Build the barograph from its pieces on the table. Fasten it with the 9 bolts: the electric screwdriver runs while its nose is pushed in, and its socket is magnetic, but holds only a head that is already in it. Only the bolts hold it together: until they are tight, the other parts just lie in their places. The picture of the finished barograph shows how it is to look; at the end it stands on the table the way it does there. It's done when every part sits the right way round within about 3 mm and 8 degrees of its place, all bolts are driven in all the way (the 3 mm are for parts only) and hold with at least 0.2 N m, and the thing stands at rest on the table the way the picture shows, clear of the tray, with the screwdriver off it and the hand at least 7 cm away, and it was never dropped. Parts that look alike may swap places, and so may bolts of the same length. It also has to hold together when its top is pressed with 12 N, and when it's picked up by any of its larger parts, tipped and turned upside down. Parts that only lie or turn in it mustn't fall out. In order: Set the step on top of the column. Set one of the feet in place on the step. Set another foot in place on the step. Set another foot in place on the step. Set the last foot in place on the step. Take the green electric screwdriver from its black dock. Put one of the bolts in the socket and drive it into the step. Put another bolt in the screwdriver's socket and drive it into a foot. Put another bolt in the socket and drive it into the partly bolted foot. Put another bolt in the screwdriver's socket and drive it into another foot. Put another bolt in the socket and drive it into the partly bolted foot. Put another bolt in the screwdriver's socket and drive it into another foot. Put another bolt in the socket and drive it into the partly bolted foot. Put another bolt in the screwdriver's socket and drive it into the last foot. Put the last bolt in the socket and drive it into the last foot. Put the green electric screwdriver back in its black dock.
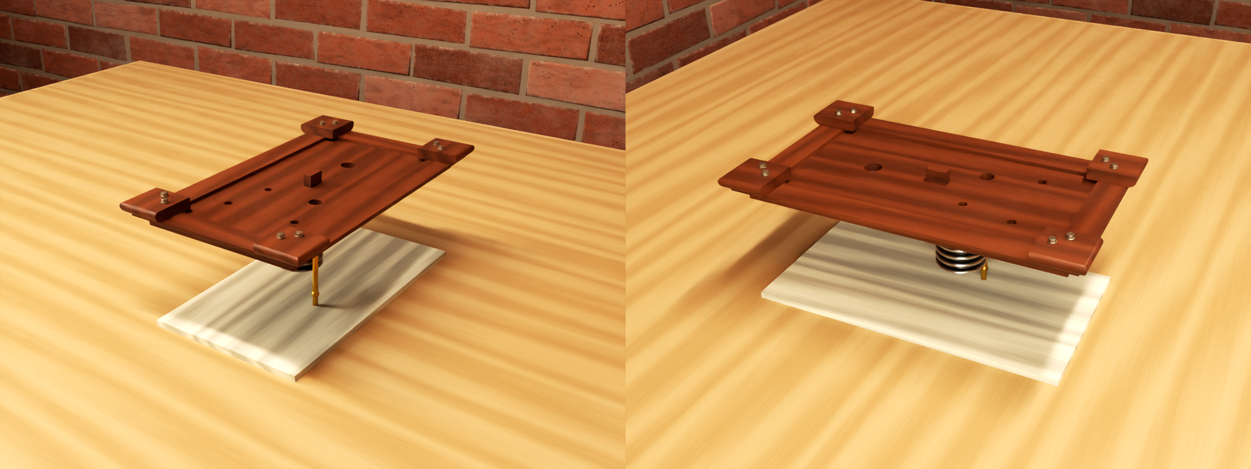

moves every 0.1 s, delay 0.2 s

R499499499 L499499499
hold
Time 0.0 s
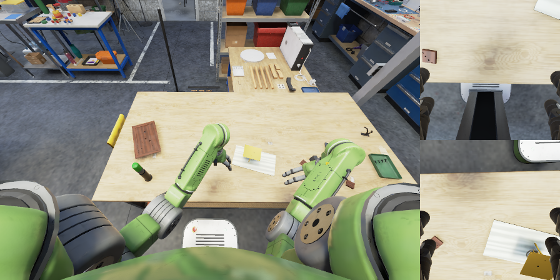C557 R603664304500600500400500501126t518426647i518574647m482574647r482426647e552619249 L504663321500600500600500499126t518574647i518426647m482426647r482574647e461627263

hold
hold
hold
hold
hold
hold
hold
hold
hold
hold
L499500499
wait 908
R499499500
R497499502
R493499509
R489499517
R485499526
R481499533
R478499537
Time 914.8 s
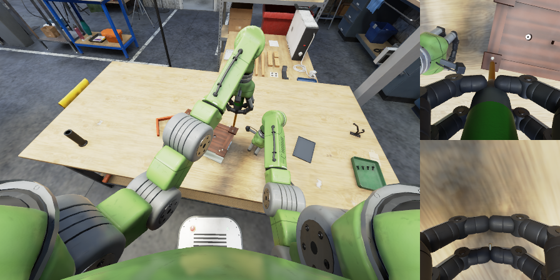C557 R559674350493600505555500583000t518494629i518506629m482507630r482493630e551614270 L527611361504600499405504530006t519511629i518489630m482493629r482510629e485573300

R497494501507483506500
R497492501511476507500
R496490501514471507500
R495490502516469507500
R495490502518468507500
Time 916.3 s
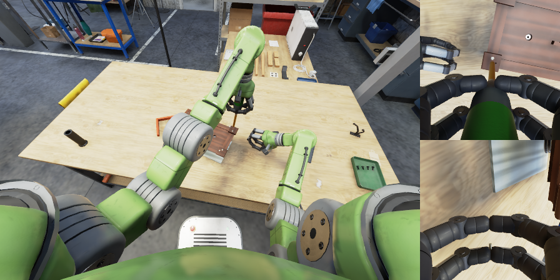C557 R551659357435560546439422517000t518494629i518506629m482507630r482493630e555626259 L527611361504600499405504530006t519511629i518489630m482493629r482510629e485573300

R495491502533482496500
R495491502534484495500
R495491502535486495500
R495491503536488495500 L502497498
R494491503536490494500 L510495498500501500500
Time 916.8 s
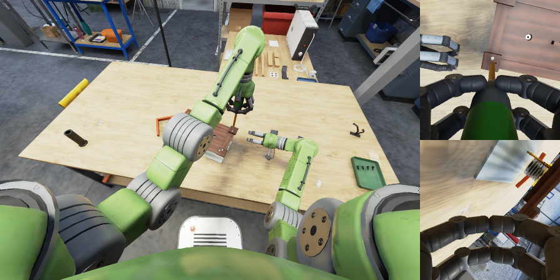C557 R548654358424536554438436456000t518494629i518506629m482507630r482493630e556631258 L527611361504600499405504530006t519511629i518489630m482493629r482510629e485573300

R494491502536493494500 L522493499500502500500
R494491502535495494500 L536489499500503500500
R495493502531497495500 L540489498500504500500
R496494501524498496500 L532496498
R497495500517499497500 L519502498501502499500
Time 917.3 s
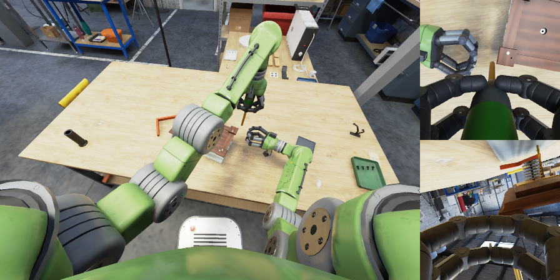C557 R545649360419506558442489419000t518494629i518506629m482507630r482493630e556635258 L543608361503600497406504534006t519511629i518489630m482493629r482510629e494566303

R497497500509500498500 L507505499
R497498500504500499500 L500505499
hold
L499500498
hold
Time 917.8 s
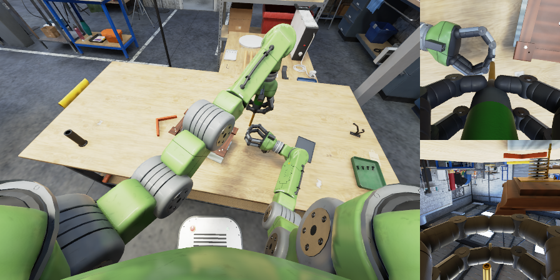C557 R544648361418500558442501418000t518494629i518506629m482507630r482493630e556636259 L547610361504600498407504535006t519511629i518489630m482493629r482510629e498567304

hold
hold
hold
hold
hold
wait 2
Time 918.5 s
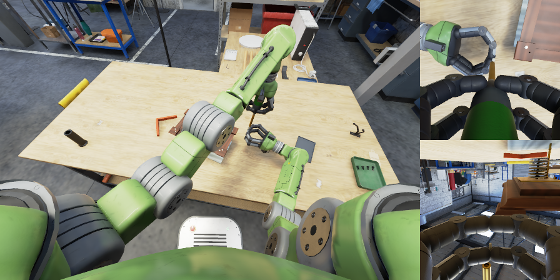C557 R544648361418500558442500418000t518494629i518506629m482507630r482493630e556636259 L547611361504600498407504535006t519511629i518489630m482493629r482510629e497567304

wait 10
L498498498500499500500
L498500497500498500500
L497502497500497500500
L496503496500496500500
L496502497
L497501498500499500500
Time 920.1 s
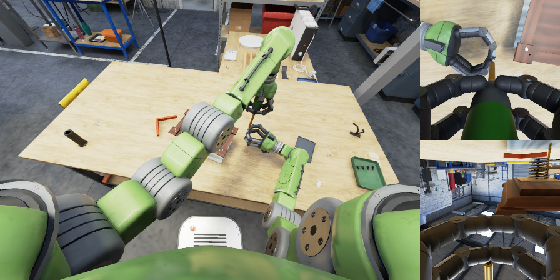C557 R544648361418500558442500418000t518494629i518506629m482507630r482493630e556636259 L546612360504600498405504531006t519511629i518489630m482493629r482510629e497568303

hold
L498499499
hold
L498499498
L498499497
hold
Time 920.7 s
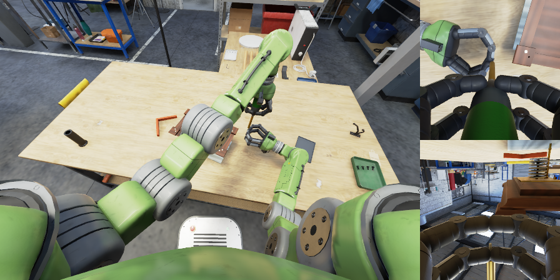C557 R544648361418500558442500418000t518494629i518506629m482507630r482493630e556636259 L546613360504600498405504530006t519511629i518489630m482493629r482510629e497569303

L500498497
L500499498
L500499499
hold
L499498500
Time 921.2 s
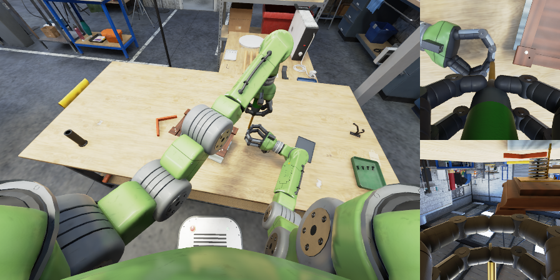C557 R544648361418500558442500418000t518494629i518506629m482507630r482493630e556636259 L546613360504600498405504530006t519511629i518489630m482493629r482510629e497569303

L498498500
L497498499
L496498498
hold
hold
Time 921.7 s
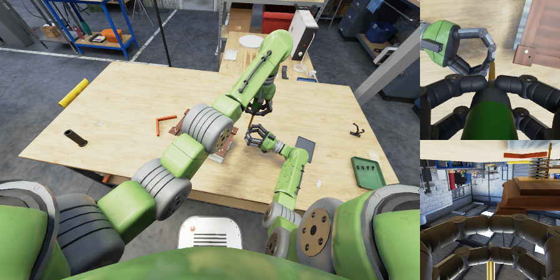C557 R544648361418500558442500418000t518494629i518506629m482507630r482493630e556636259 L546613360504600498405504530006t519511629i518489630m482493629r482510629e496569303

L499499497
hold
hold
L499499498m501517488
L499500499m501517488
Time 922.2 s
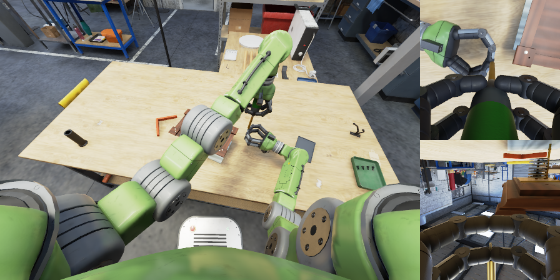C557 R544648361418500558442500418000t518494629i518506629m482507630r482494630e556636259 L546613360504600498405504530006t519511629i518489630m482493629r482510629e496569303

Lm501517488
Lm501517488
Lm501517488
Lm501517488
Lm501517488
Lm501517488
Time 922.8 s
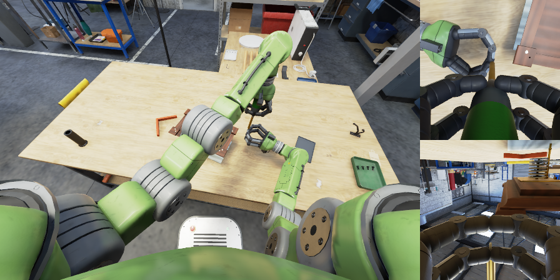C557 R544648361418500558442500418000t518493629i518506629m482507630r482493630e556636259 L546614360504600498405504530006t519511629i518489630m482493629r482510629e497569303

Lm501517488
Lm501517488
Lm501517488
Lm501517488
Lm501517488
Lm501517488
Lm501517488
Lm501517488
Lm501517488
Lm501517488
Li501524479m501517488
Li501524479m501517488
Li501524479m501517488
Li501524479m501517488
Li501524479m501517488
Li501524479m501517488
Li501524479m501517488
Li501524479m501517488
Li501524479m501517488
Li501524479m501517488
Li501524479m501517488
Li501524479m501517488
Li501524479m501517488
Li501524479m501517488
Li501524479m501517488
Li501524479m501517488
Li501524479m501517488
Li501524479m501517488
Li501524479m501517488r501476479
Li501524479m501517488r501476479
Li501524479m501517488r501476479
Li501524479m501517488r501476479
Li501524479m501517488r501476479
Li501524479m501517488r501476479
Li501524479m501517488r501476479
Li501524479m501517488r501476479
Rt500502498i500496497m500495497r500505497 Li501524479m501517488r501476479
Rt500498500i500501499m500500499r500500499 Li501524479m501517488r501476479
Rt500494501i500506501m500505500r500495500 Li501524479m501517488r501476479
Rt500493502i500508502m500508501r500492501 Li501524479m501517488r501476479
Rt500494501 Li501524479m501517488r501476479
Ri500504501 Li501524479m501517488r501476479
Rt500499500i500502500 Li501524479m501517488r501476479
Li501524479m501517488r501476479
R500499498 Li501524479m501517488r501476479
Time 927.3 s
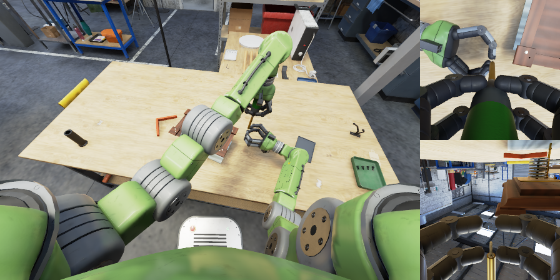C557 R544648361418500558442500418012t518485631i518514631m482515631r482486631e556636259 L546614360504600498405504530006t519511629i518489630m482493629r482510629e497569303

R502499496 Li501524479m501517488r501476479
R506499494 L499496498i501524479m501517488r501476479
R512499490 L499493498i501524479m501517488r501476479
R515496488 L494490499m501517488r501476479
R514491489 L486488501m501517488r501476479
R511482491 L474489504501500500500m501517488r501476479
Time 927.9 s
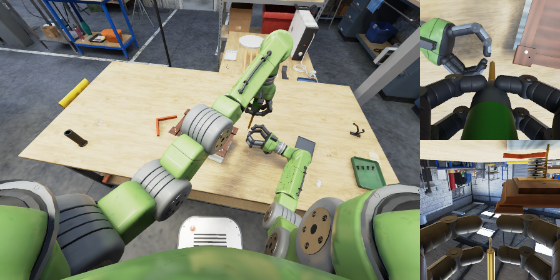C557 R549648358419500558442500419013t518486631i518514631m482515631r482486631e557636258 L546612360504600498405504530006t519511629i518489630m482493629r482510629e496568303

R507472492 L461492508m501517488r501476479e479507502
R506462492 L458498508m501517488r501476479
R508454493 L467505507m501517488r501477479
R510451492 L480510503500500500500i501524478m501516488r501477479
R511449492 L491509500i501524478m501516488r501477479
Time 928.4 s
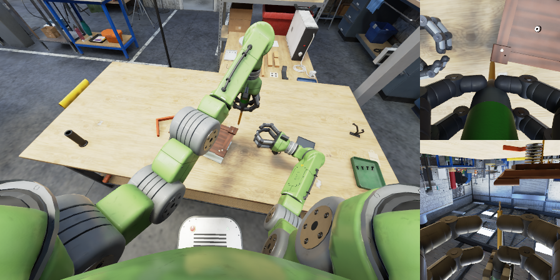C557 R555634353419501558442500419013t518486631i518514631m482515631r482486631e558634256 L530610364504600499405504530006t519512629i518489630m482494629r482510629e487572303

R511450491 L498506499i501524478m501516488r501477479
R509451491 Li501524478m501516488r501477479
R507457492 Li501524478m501516488r501477479
R505466494 Li501524478m501516488r501477479
R503476496 Li501524478m501516488r501477479
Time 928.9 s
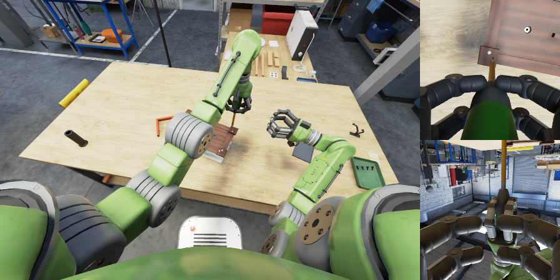C557 R560607349419501558442500419013t518486631i518514631m482515631r482486631e562629259 L526614365504600499405504531006t519512629i518489630m482494629r482510629e485575303

R501486497 Li501524478m501516488r501477479
R500493498 Li501524478m501516488r501477479
Li501524478m501516488r501477479
Li501524478m501516488r501477479
Li501524478m501516488r501477479
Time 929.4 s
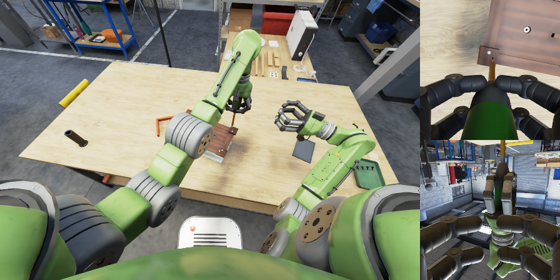C557 R562598348419500558442500419013t518486631i518514631m482515631r482486631e564628260 L526614365504600499405504531006t519512629i518489630m482494629r482510629e485575303

Li501524478m501516488r501477479
Li501524478m501516488r501477479
Li501524478m501516488r501477479
Li501524478m501516488r501477479
Li501524478m501516488r501477479
Li501524478m501516488r501477479
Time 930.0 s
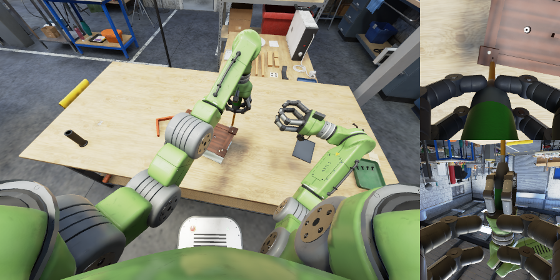C557 R562598348419500558442500419013t518486631i518514631m482515631r482486631e564628260 L526614365504600499405504531006t519512629i518489630m482494629r482510629e485575303

Li501524478m501516488r501477479
Li501524478m501516488r501477479
Li501524478m501516488r501477479
Lt499490493i501524478m501516488r501477479
Li501524478m501516488r501477479
Li501524478m501516488r501477479
Li501524478m501516488r501477479
Li501524478m501516488r501477479
Li501524478m501516488r501477479
Li501524478m501516488r501477479
Li501524478m501516488r501477479
Li501524478m501516488r501477479
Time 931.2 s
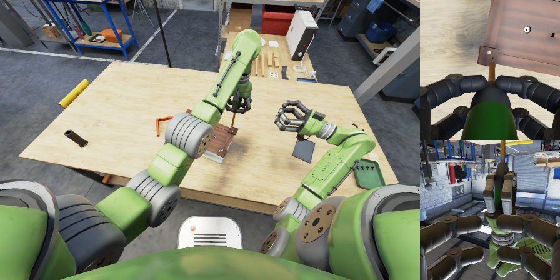C557 R562598348419500558442500419013t518486631i518514631m482515631r482486631e564628260 L526614365504600499405504531006t519512629i518489630m482493629r482510629e485575303

Li501524478m501516489r501477480
Li501524478m501516489r501477480
Li501524478m501516489r501477480
Li501524478m501516489r501477480
Li501524478m501516489r501477480
Li501524478m501516489r501477480
Li501524478m501516489r501477480
Li501524478m501516489r501477480
Li501524478m501516489r501477480
Li501524478m501516489r501477480
Li501524478m501516489r501477480
Li501524478m501516489r501477480
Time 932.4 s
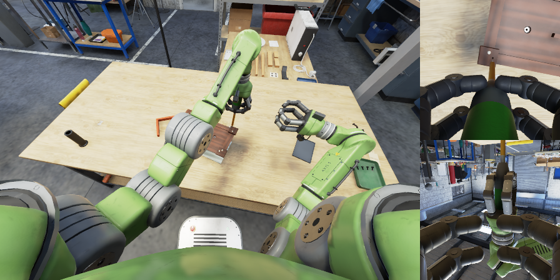C557 R562598348419500558442500419013t518486631i518514631m482515631r482486631e564628260 L526614365504600499405504531006t519512629i518489630m482493629r482510629e485575303

Li501524478m501516489r501477480
Li501524478m501516489r501477480
Li501524478m501516489r501477480
Li501524478m501516489r501477480
Li501524478m501516489r501477480
Li501524478m501516489r501477480
Li501524478m501516489r501477480
Li501524478m501516489r501477480
Li501524478m501516489r501477480
Li501524478m501516489r501477480
Li501524478m501516489r501477480
Li501524478m501516489r501477480
Li501524478m501516489r501477480
Li501524478m501516489r501477480
Li501524478m501516489r501477480
Li501524478m501516489r501477480
Li501524478m501516489r501477480
Li501524478m501516489r501477480
Li501524478m501516489r501477480
Li501524478m501516489r501477480
Li501524478m501516489r501477480
Li501524478m501516489r501477480
Li501524478m501516489r501477480
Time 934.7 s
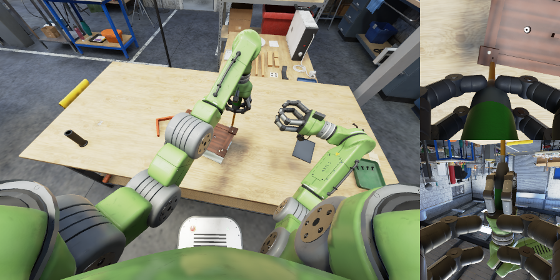C557 R562598348419500558442500419013t518486631i518514631m482515631r482486631e564628260 L526614365504600499405504531007t519512629i518489630m482493629r482510629e485575303

Li501524478m501516489r501477480
Li501524478m501516489r501477480
Li501524478m501516489r501477480
Li501524478m501516489r501477480
Li501524478m501516489r501477480
L498499498m501516489
L498500497m501516489
L498501497m501516489
L498501496m501516489
L498501497m501516489
L498501497m501516489
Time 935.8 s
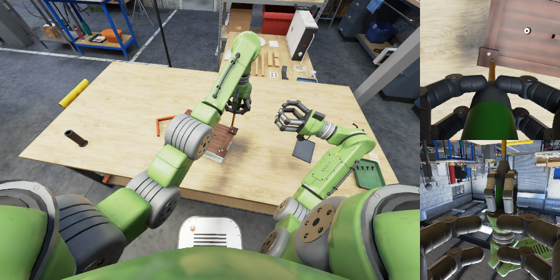C557 R562598348419500558442500419013t518486631i518514631m482515631r482486631e564628260 L526615364504600499405504531007t519512629i518489630m482493629r482510629e485576302

L498500498t500489492m501516489
L499499499m501516489
L498499500m501516489
L498499499m501515489
L498498497
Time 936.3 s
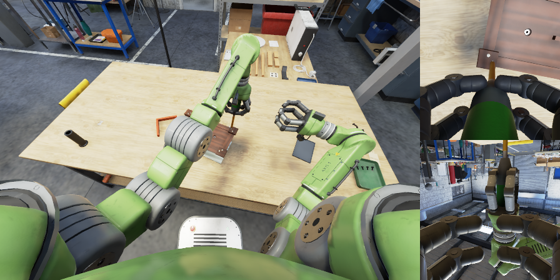C557 R562598348419500558442500419013t518486631i518514631m482515631r482486631e564628260 L526616364504600499405504531006t519511629i518489630m482494629r482510629e485577302

hold
L499498497
L500499497m501515490
L501499498m501515490
Lm501515490
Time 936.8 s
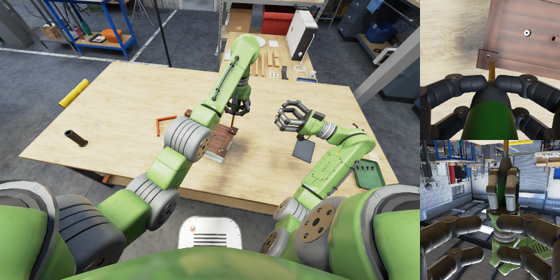C557 R562598348419500558442500419013t518486631i518514631m482515631r482486631e564628260 L526616363504600499405504531006t519511629i518489630m482494629r482510629e485577301

L500498500m501515490
L499499500m501515490
L498499500t499490493m501515490
L497499500m501515490
Lm501515490
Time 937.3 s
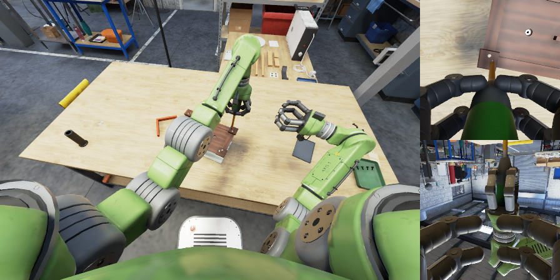C557 R562598348419500558442500419013t518486631i518514631m482515631r482486631e564628260 L526616364504600499405504531006t519512629i518489630m482494629r482510629e485577302

L497499499i501524477m501515489r501477480
L498498497i501524477m501516489r501477480
Li501524477m501516489r501477480
L499498497i501524477m501515489r501477480
L500499497i501524477m501515489r501477480
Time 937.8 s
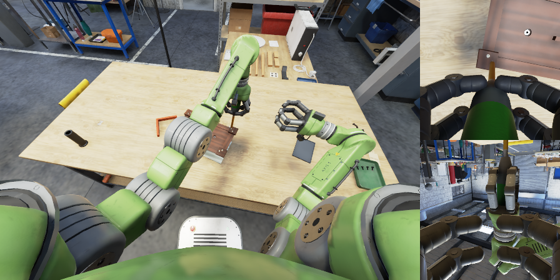C557 R562598348419500558442500419013t518486631i518514631m482515631r482486631e564628260 L526617364504600499405504531006t519512629i518489630m482494629r482510629e484577301

Li501524477m501515489r501477480
L500499499i501524477m501515489r501477480
L499499500i501524477m501515489
Li501524477m501515489
L498498499i501524477
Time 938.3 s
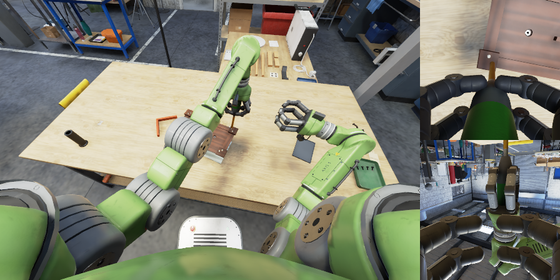C557 R562598348419500558442500419013t518486631i518514631m482515631r482486631e564628260 L526617364504600499405504531006t519512629i518489630m482494629r482510629e485578301

L498499499i501524477
L498501498i501524477
L499502498i501524477
L499502499i501524477
Li501524477
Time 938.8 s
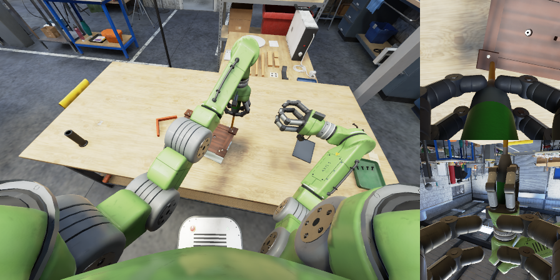C557 R562598348419500558442500419013t518486631i518514631m482515631r482486631e564628260 L526618364504600499405504531006t519512629i518489630m482494629r482510629e485578301

Li501524477
L498499498i501524477
Li501524477
L499499498i501524477m501515490r501477481
Li501524477m501515490r501477481
L500499499t499489492i501524477m501515490r501477481
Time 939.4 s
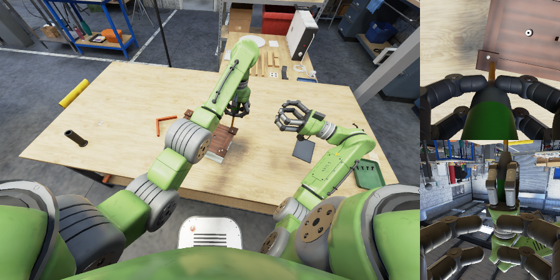C557 R562598348419500558442500419013t518486631i518514631m482515631r482486631e564628260 L526619364504600499405504531006t519512629i518489630m482494629r482510629e484579301

Li501524477m501515490r501477481
L499499499i501524477m501515490r501477481
L498500499i501524477m501516490r501477481
Li501524477m501516490r501477481
Li501524477m501516490
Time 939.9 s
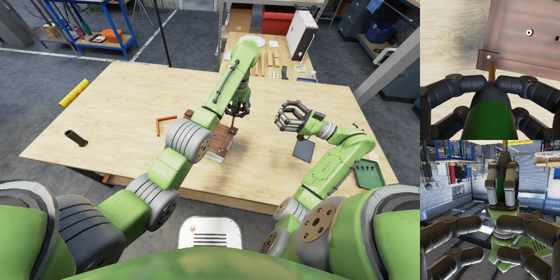C557 R562598348419500558442500419013t518486631i518514631m482515631r482486631e564628261 L526619364504600499405504531007t519512629i518489630m482493629r482510629e485579302

Li501524477m501516490
Li501524477m501516490
Li501524477m501516490
Li501524477m501516490
Lm501516490
L499502498m501516490
Lm501516490
L499503499m501516490
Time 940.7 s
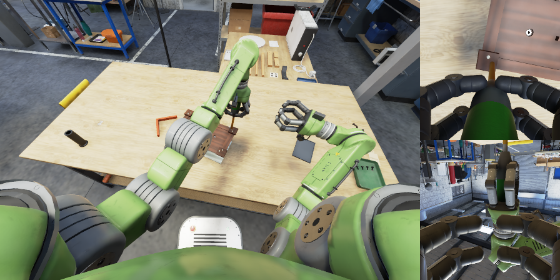C557 R562598348419500558442500419013t518486631i518514631m482515631r482486631e564628261 L526619364504600499405504531007t519512629i518489630m482493629r482510629e484579302

hold
hold
L499503499
hold
hold
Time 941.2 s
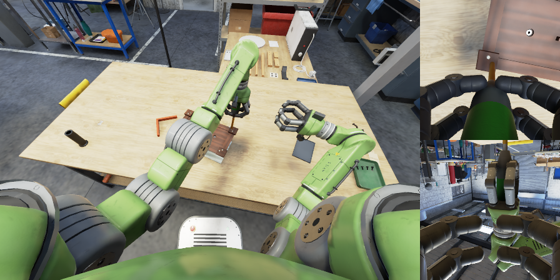C557 R562598348419500558442500419013t518486631i518514631m482515631r482486631e564628261 L526620364504600499405504530007t519512629i518489630m482493629r482510629e485580302

L498503499
hold
L499503499
hold
L499503498
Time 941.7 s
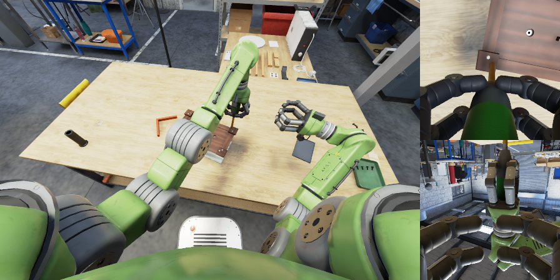C557 R562598348419500558442500419013t518486631i518514631m482515631r482486631e564628261 L526620364504600499405504530007t519512629i518489630m482493629r482510629e485580302

hold
L499504499
hold
hold
hold
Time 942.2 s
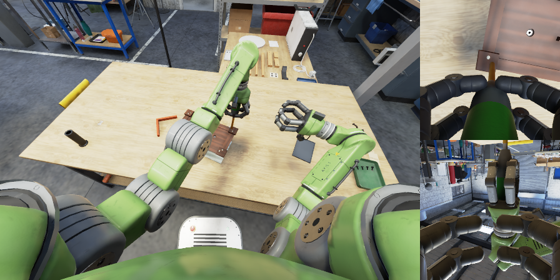C557 R562598348419500558442500419013t518486631i518514631m482515631r482486631e564628261 L526620364504600499405504530007t519512629i518489630m482493629r482510629e485580302

hold
hold
hold
hold
L498504499
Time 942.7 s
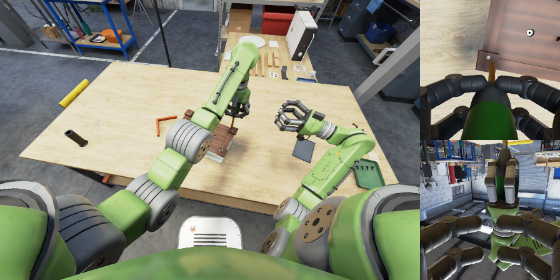C557 R562598348419500558442500419013t518486631i518514631m482515631r482486631e564628261 L526620364504600499405504530007t519512629i518489630m482493629r482510629e485580302

hold
L499503498r500478482
hold
L499503499
hold
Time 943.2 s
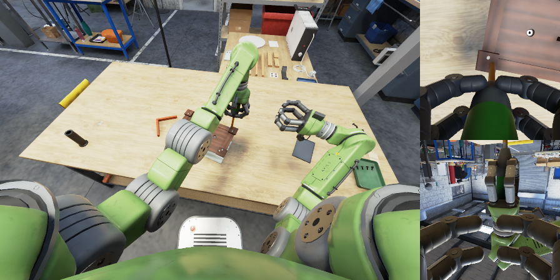C557 R562598348419500558442500419013t518486631i518514631m482515631r482486631e564628261 L526621364504600499405504530007t519512629i518489630m482493629r482510629e485580302

hold
L499504499
hold
hold
Lm500515490
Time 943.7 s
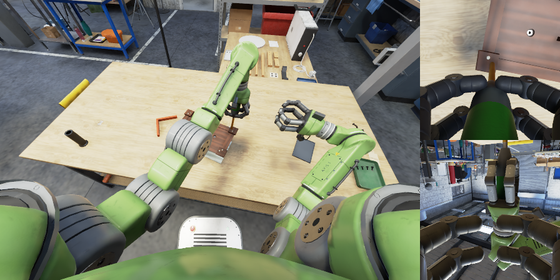C557 R562598348419500558442500419013t518486631i518514631m482515631r482486631e564628261 L526621364504600499405504530007t519512629i518489630m482493629r482510629e485580302

hold
hold
hold
hold
hold
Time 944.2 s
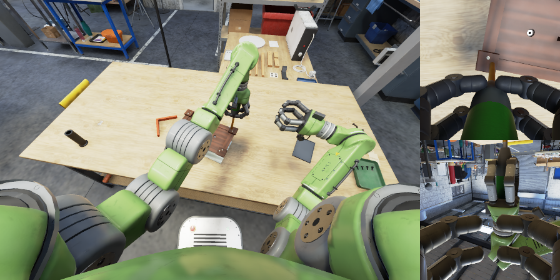C557 R562598348419500558442500419013t518486631i518514631m482515631r482486631e564628261 L526621364504600499405504530007t519512629i518489630m482493629r482510629e485580302

L498504498t500488491
hold
L499503499
Lt499489492
hold
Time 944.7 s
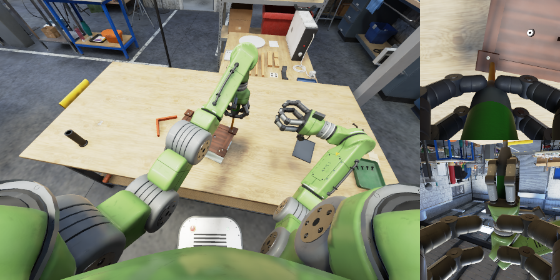C557 R562598348419500558442500419013t518486631i518514631m482515631r482486631e564628261 L526621364504600500405504530006t519511629i518489630m482494629r482510629e484581302

hold
hold
hold
hold
hold
